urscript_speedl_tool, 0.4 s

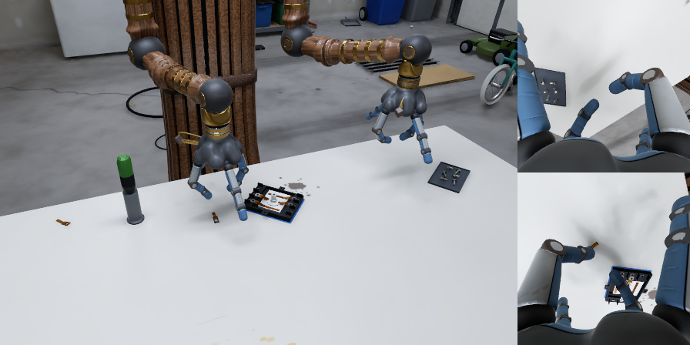R -100 673 914, 0 100 0, 87 0 49, 45, tips 0 -36 175, 137 0 166, 0 29 172, -138 0 164. L 426 616 1103, 0 100 0, -93 0 -36, 33, tips 0 26 163, 145 0 158, 0 -26 163, -145 0 159. Base. Camera 745, 0 56 83, 100 -1 0

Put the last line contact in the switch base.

speedl(in_tool([-0.033, -0.035, 0.006, 0.00, 0.00, 0.22]), a=5) # right
rq_move(192) # right
set_thumb([0.000, 0.023, -0.026]) # right
set_index([0.006, 0.000, -0.005]) # right
set_middle([0.000, -0.011, -0.013]) # right
set_ring([0.000, 0.000, 0.000]) # right
speedl(in_tool([0.000, 0.000, 0.000, 0.00, 0.00, 0.00]), a=5) # left
rq_move(212) # left
set_thumb([0.000, 0.000, 0.000]) # left
set_index([0.000, 0.000, 0.000]) # left
set_middle([0.000, 0.000, 0.000]) # left
set_ring([0.000, 0.000, 0.000]) # left
set_base([0.000, 0.000, 0.000])
